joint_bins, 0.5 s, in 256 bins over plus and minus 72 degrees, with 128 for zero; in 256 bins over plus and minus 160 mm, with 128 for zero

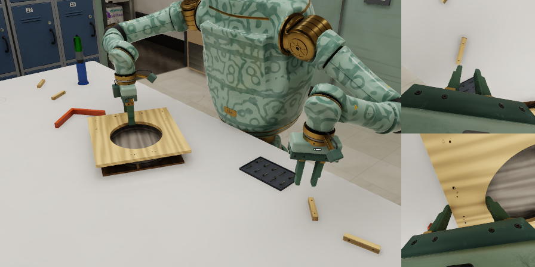R joints 78 48 -76 120 112 -116 131, 436 -199 816, -1 -1 -100, 40 92 -1, 78. L joints -9 58 31 125 128 -140 -60, 336 439 839, 0 -11 -99, 74 -67 7, 28. Torso joints 229. Base. Camera 1081 906 1402, -58 -67 -46, -75 66 0

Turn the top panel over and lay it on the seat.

128 128 128 128 128 128 128 153 125 121 124 124 104 136 106 66 129 128 128 128
